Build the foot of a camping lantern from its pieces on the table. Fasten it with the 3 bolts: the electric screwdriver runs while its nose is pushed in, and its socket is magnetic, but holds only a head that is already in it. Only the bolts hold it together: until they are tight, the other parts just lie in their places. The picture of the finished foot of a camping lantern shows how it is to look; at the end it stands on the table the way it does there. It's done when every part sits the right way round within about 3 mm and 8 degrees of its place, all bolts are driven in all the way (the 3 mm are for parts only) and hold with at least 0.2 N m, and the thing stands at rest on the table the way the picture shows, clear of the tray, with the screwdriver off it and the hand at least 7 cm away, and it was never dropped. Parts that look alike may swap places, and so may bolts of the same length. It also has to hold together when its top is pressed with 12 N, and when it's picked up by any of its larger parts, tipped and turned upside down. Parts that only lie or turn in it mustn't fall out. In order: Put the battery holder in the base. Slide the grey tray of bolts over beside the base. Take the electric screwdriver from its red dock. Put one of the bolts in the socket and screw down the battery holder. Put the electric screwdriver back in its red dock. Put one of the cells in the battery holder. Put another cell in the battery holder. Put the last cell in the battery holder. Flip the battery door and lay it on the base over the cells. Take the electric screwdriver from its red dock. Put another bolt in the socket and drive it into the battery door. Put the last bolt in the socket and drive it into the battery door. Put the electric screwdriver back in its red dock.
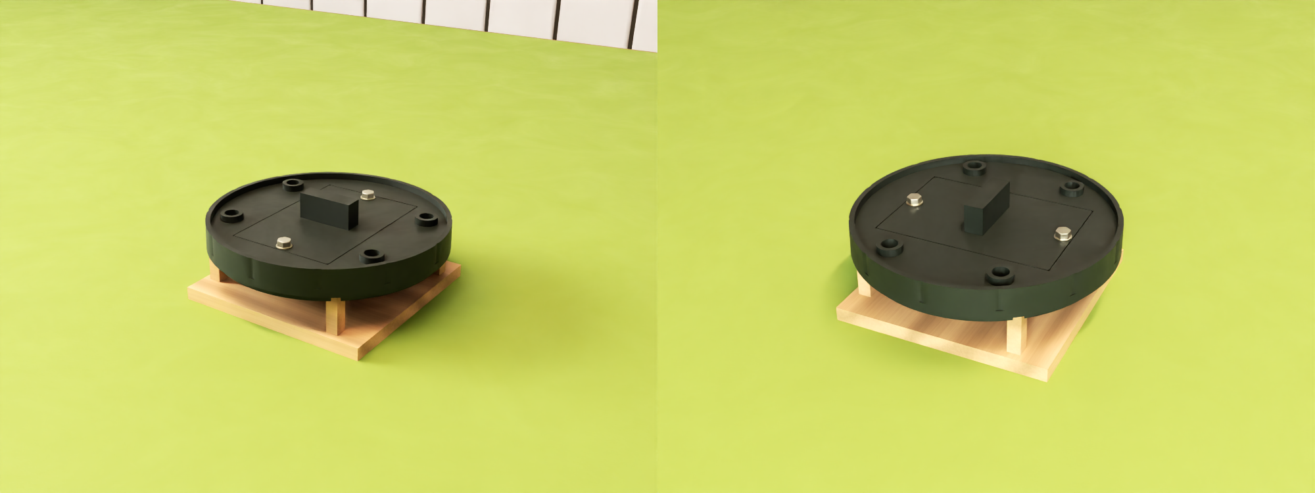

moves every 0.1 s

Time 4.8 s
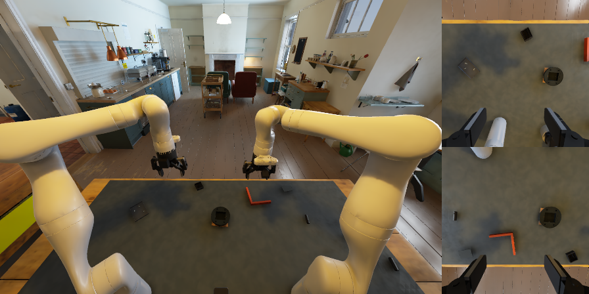C535 R543635377502600499400502499085e593540317 L444625371501600499600499503085e380549325

hold
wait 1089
R500494500 L500495500
R500486500 L500486501500500500460
R502480500 L503488509500498500460
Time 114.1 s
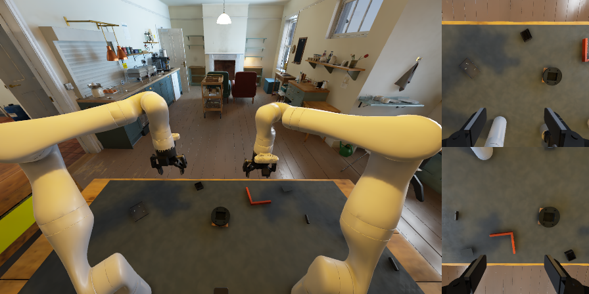C535 R543631377502600500400502499085e593540316 L444621371502600500600498503085e380549324

R506481500 L506500520500495500460
R508488500 L507517528500493500500
R508498500 L508531530500493500460
R509505500 L509540530500493500469
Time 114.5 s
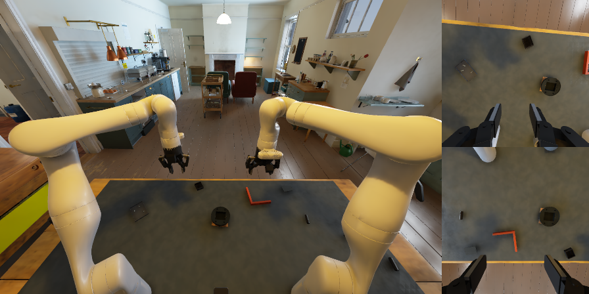C535 R546627377502600500400502499085e593539314 L446627381501600499599499512045e384552334

R511508500 L508542530501493500500
R515511500 L509542530501493500500
R519514500 L509542530501493500500
R520515500 L509543530501492499500
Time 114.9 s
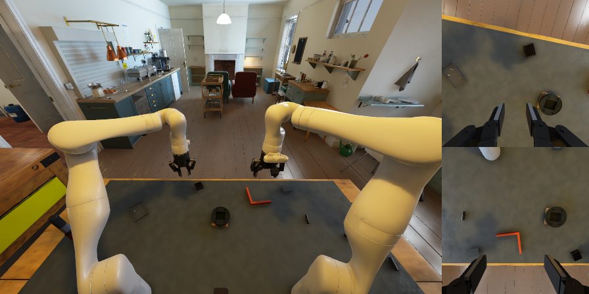C535 R552632377502600499400502499085e595539312 L450645394501600498598500522036e388560347

R515511500 L509543530501492499500e506523530
R509506500 L509543531501493500500
L509542531501493500500
L509542531501493500500
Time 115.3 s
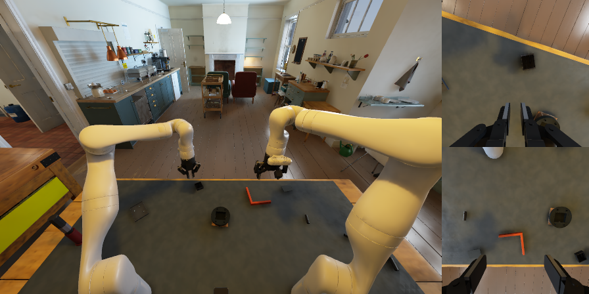C535 R556635377502600500400502499085e596538310 L454665408501600499594499534017e392570360

L509542532501493500500
L509542531501493499500
L508542530501492499500e511531524
L508541528501493500500
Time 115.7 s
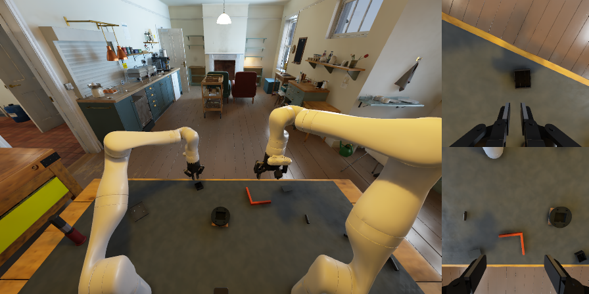C535 R556635377502600500400502499085e596538310 L457681420502600499590499543017e398582371

L507539523501494500500
L505535517502496500500
L502531510501498500500
L502523505
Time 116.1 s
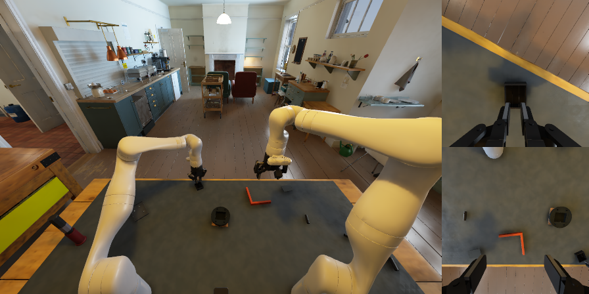C535 R556635377502600500400502499085e596538310 L459697427501600499587499549017e402593378

L500517502
L501510500
hold
hold
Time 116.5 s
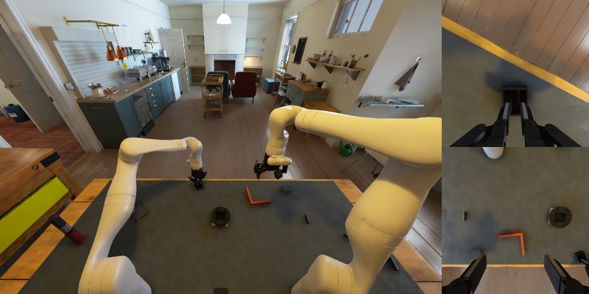C535 R556635377502600499400502499085e596538310 L459701427501600500587499549017e403595379

hold
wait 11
L500501500
L500504500500499500500
L500508500
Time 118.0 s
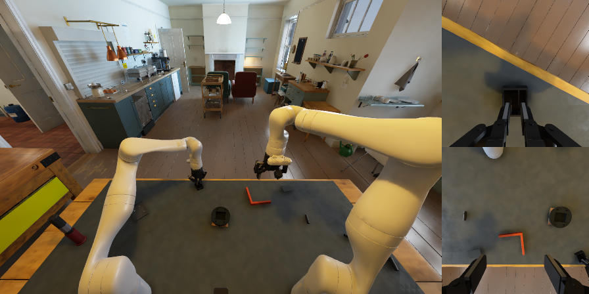C535 R556635377502600499400502499085e596538310 L459701428502600500587499549017e402595379

L500509499
L500507499
L500505500e499505502
L500504500
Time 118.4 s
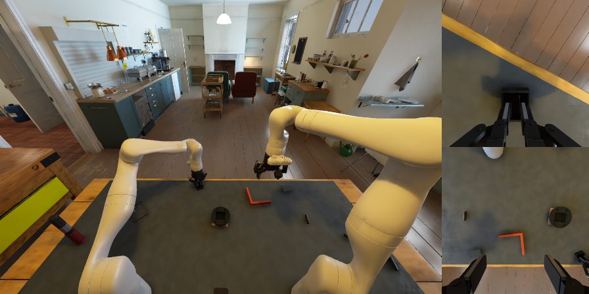C535 R556635377502600499400502499085e596538310 L459704427501600500587499549017e402597380

L500503500
L500503500
L499505500
L500505500
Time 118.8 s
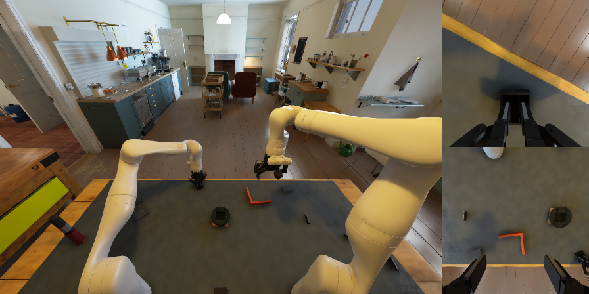C535 R556635377502600499400502499085e596538310 L459706427501600500587499549017e402598380

L500503500
hold
hold
L500500500500500500483
hold
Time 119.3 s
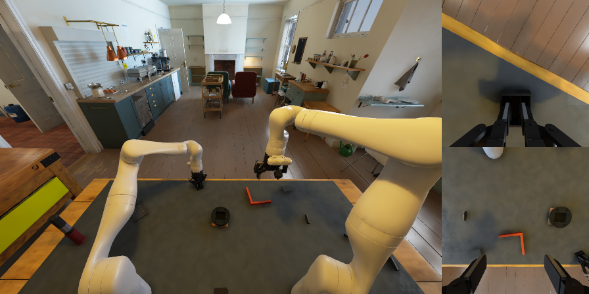C535 R556635377502600499400502499085e596538310 L459707427501600500587499549017e402598381

hold
hold
hold
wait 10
L500497500
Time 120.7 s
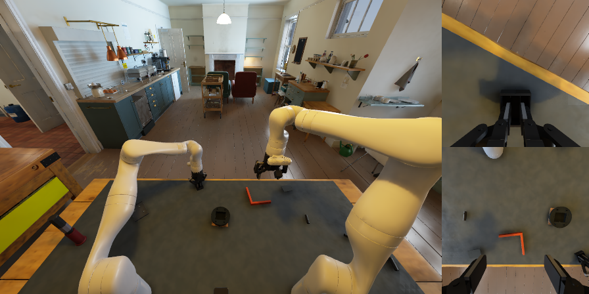C535 R556635377502600499400502499085e596538310 L459707427501600500587499549014e402598381

L500490500
L502480498500499501500
L506470492500496501500
L512465484499493501500
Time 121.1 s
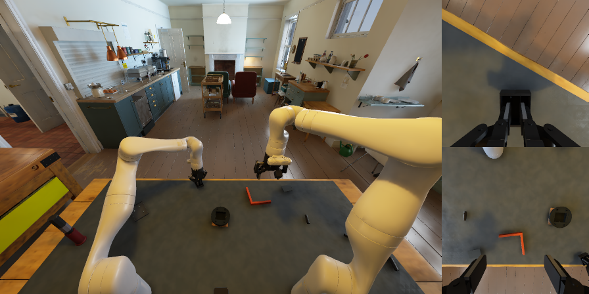C535 R556635377502600499400502499085e596538310 L461697425501600500585499553014e403593378

L517471476498488502500
L520481470497485503500e515483492
L522491466497484503500
L522495467498483503500
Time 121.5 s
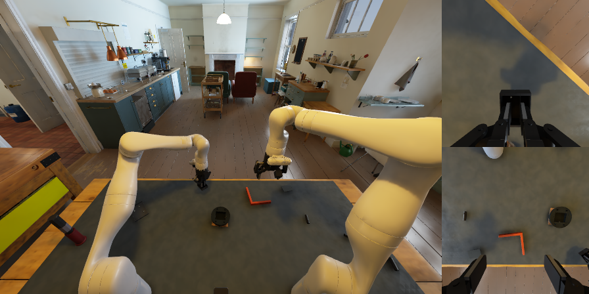C535 R556635377502600499400502499085e596538310 L469690412497600496571504570014e409585374

L522497466498483503500
L522497466498483503500
L523497465498483503500
L524497464498483503500
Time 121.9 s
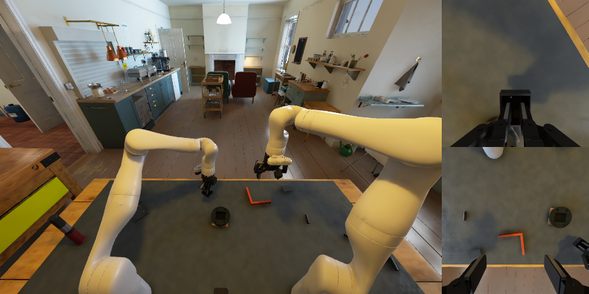C535 R556635377502600499400502499085e596538310 L479689397494600493551509586014e419579371

L524496464498483503500
L523497464498483504500
L523498464498483504500e524494493
L524497463499483504500
